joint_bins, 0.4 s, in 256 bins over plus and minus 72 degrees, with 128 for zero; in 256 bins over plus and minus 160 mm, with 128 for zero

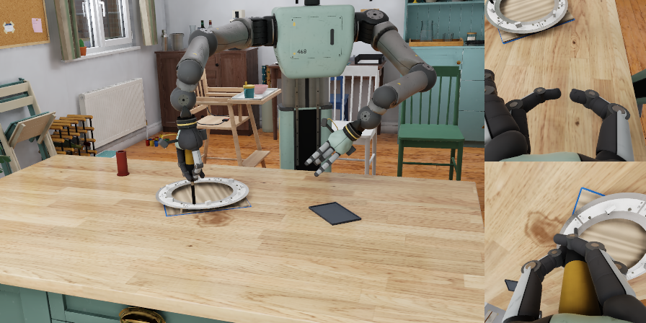R joints 89 39 -113 39 -70 22 -116, 659 -476 123, 7 8 -99, -86 -49 -10, 21, tips 0 -2 143, 23 -8 141, 0 36 147, -23 -5 144. L joints 59 20 -71 75 -66 13 113, 501 -75 94, -25 -69 -68, -93 37 -3, 12, tips 0 16 129, 23 -102 129, 0 -14 130, -23 -102 129. Torso joints 752. Base. Camera 2224 -415 622, -96 5 -28, 6 100 -4

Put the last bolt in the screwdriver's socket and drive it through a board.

127 127 128 126 129 129 128 11 128 128 128 128 128 128 128 128 128 128 128 128 128 128 128 127 128 128 128 25 128 128 128 128 128 128 128 128 128 128 128 128 128 128 128 128
